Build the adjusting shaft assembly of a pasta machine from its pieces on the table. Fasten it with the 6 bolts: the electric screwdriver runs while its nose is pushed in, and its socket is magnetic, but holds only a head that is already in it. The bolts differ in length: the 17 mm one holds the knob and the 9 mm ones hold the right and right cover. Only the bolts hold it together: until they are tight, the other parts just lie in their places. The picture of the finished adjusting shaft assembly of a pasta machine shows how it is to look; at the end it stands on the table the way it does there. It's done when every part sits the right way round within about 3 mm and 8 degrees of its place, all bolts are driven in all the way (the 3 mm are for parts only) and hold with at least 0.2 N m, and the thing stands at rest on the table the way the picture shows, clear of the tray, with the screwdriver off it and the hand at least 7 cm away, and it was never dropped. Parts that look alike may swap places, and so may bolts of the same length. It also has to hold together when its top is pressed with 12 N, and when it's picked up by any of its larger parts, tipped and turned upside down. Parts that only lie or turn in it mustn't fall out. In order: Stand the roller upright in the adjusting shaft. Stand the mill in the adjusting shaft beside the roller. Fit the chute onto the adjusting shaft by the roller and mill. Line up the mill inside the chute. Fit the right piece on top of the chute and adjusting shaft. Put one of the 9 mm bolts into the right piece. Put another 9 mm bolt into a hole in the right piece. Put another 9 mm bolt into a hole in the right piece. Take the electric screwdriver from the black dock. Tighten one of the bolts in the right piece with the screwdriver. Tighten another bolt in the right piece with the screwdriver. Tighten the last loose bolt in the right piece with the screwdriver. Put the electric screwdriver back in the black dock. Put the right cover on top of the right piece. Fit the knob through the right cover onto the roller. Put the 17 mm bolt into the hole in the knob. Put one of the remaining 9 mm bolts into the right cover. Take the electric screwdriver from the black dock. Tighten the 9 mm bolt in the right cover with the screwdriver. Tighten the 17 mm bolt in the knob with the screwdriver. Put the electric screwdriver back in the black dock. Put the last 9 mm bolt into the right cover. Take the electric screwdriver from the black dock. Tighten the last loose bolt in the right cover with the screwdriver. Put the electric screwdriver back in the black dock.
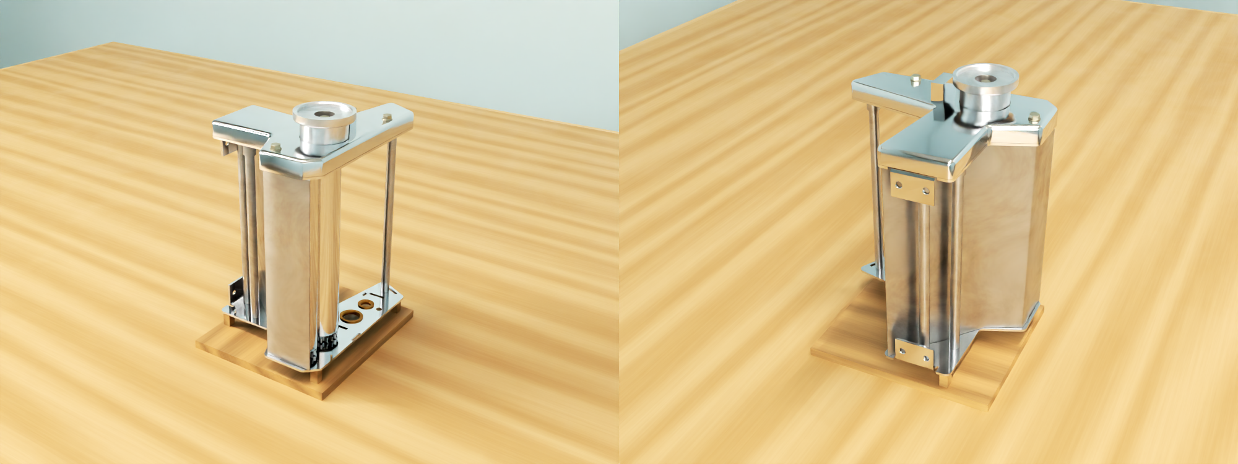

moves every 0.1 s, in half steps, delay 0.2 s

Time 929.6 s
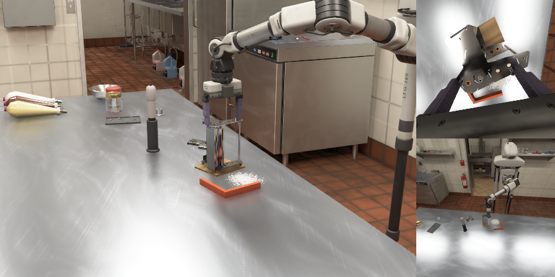C517 R510621675501600500590499544099e580533627

R500494500
R500494500
hold
R500498500
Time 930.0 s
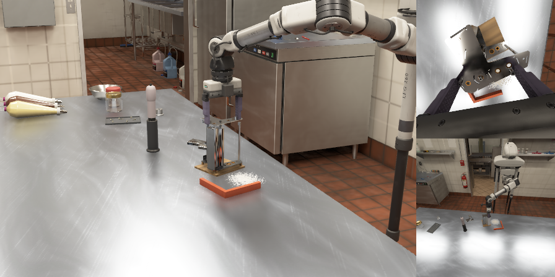C517 R510620675501600500590499544099e580533627

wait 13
R500498500
R500494500
R500490500
R500488500
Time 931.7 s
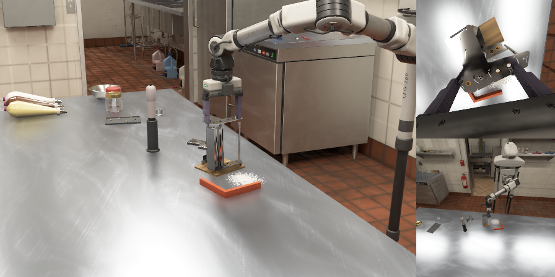C517 R510620675501600500590499544099e580532627

R500488500
R500488498
R500488498
R500486500
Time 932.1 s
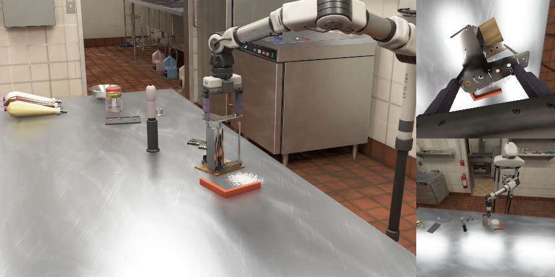C517 R510618675501600500590499544099e581531627

R500486502
R502488500
R502488500
R500488500
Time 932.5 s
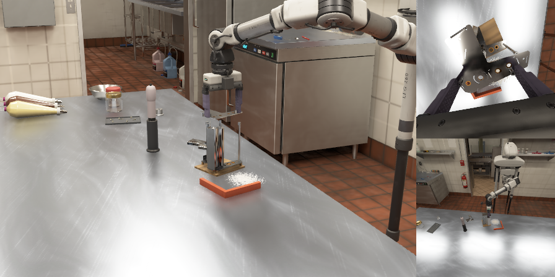C517 R510615675501600500590499544099e581530627

R498488500
R500490500
R500490502
R500488502
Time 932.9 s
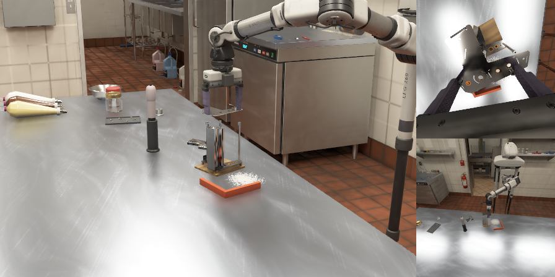C517 R510612675501600500590499544099e582529627

R500486500
hold
R500496500
hold
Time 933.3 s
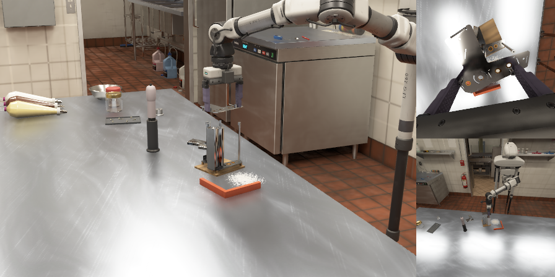C517 R510610675501600500590499544099e582528627

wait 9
R504490492e506502488
R509474482e515504471
R523470457502500502500e530502451
R534474433e548506430
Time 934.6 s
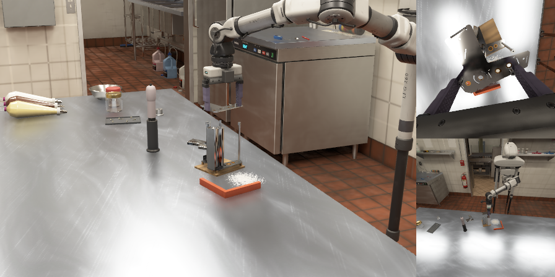C517 R511609674501600500590499544099e583528626

R543482415502500502500
R545492408e563516422
R547496406504500502500
R547500402e574514432
